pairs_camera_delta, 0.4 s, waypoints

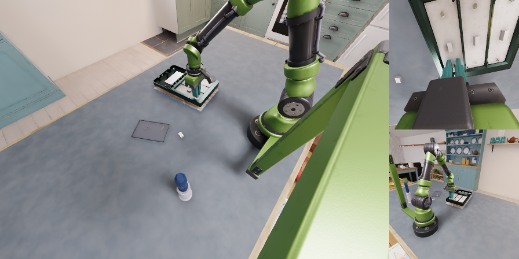R 9 -176 675, 6 49 87, 54 -75 38, 10. Camera 533, 0 -55 -84

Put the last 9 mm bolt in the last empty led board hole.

position x=+0 y=-1 z=-1 rotation rx=+1.2 ry=-3.9 rz=+3.9 grip=+3
